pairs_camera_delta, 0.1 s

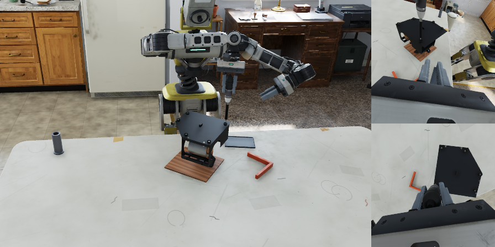R 178 -138 1621, -7 98 18, -99 -9 10, 30. L 344 -120 1733, -85 48 20, -8 -49 87, 17. Base. Camera 1037, 3 -87 -49

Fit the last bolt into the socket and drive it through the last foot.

R: position x=+0 y=-1 z=+0 rotation rx=+0.1 ry=+0.0 rz=+0.0 grip=-30 | L: position x=+28 y=-12 z=+17 rotation rx=+0.6 ry=+1.1 rz=-5.4
